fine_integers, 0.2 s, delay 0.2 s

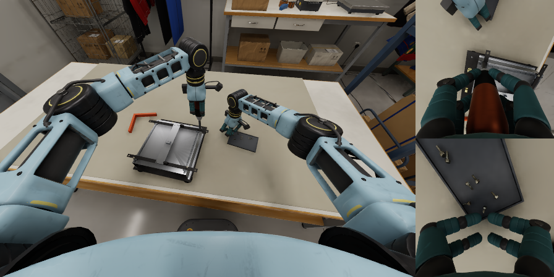R 584 -125 13, 0 0 -100, -67 74 0, 8, tips 19 -12 109, 19 12 109, -19 12 109, -19 -12 109. L 544 38 205, -2 -1 -100, -100 0 2, 11, tips 19 14 130, 19 -13 130, -19 -5 129, -19 5 129. Base. Head 0 55. Camera 126 0 611, 57 0 -82, 0 -100 0
58438,-12492,1339,11217,-29322,-24,772,1858,-1207,10916,1857,1185,10916,-1857,1192,10867,-1857,-1201,10908,54381,3813,20503,22052,-22079,-87,1079,1919,1363,12989,1857,-1336,13023,-1857,-459,12861,-1857,505,12898,0,0,0,-7,9613

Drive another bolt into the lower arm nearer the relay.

58455,-12501,1344,11215,-29321,-25,801,1858,-1185,10862,1857,1248,10865,-1857,1215,10883,-1857,-1163,10879,54335,3884,20148,22034,-22059,-164,18,1632,-310,12206,2857,1267,11620,-857,2550,10561,-1757,-2863,10022,-6,-13,-2,-12,9612
